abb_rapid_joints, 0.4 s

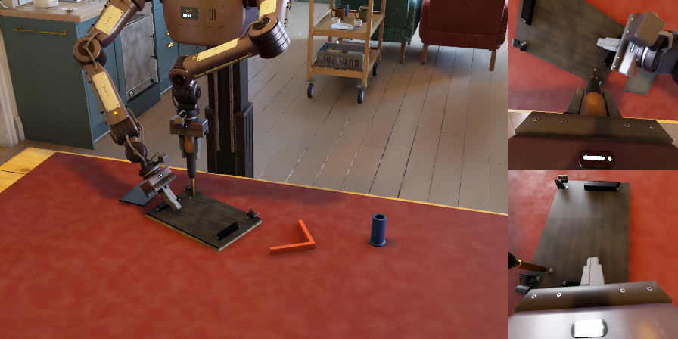R joints 49 23 -106 66 -15 7 -136, 441 15 31, 12 64 -76, 99 -17 1, 0. L joints 78 17 -114 103 -66 -19 -5, 344 33 169, 2 0 -100, 0 -100 0, 34. Torso joints 898. Base. Camera 1922 746 1007, -85 -27 -46, -30 95 -1
T_ROB_R: MoveAbsJ [48.7,23.4,-105.9,65.5,-14.8,7.1,-135.5], vmax, fine, tool0;
T_ROB_R: g_MoveTo 0.0;
T_ROB_L: MoveAbsJ [77.7,16.8,-113.9,103.0,-65.8,-18.5,-4.9], vmax, fine, tool0;
T_ROB_L: g_MoveTo 34.0;
Set_torso [897.9];
Set_base [0.0,0.0,0.0];

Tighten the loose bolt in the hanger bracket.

T_ROB_R: MoveAbsJ [48.5,22.9,-106.0,64.6,-14.9,7.1,-135.5], vmax, fine, tool0;
T_ROB_L: MoveAbsJ [77.4,16.8,-114.1,103.0,-65.3,-19.0,-5.1], vmax, fine, tool0;
T_ROB_L: g_MoveTo 0.1;
Set_base [0.0,0.2,0.0];
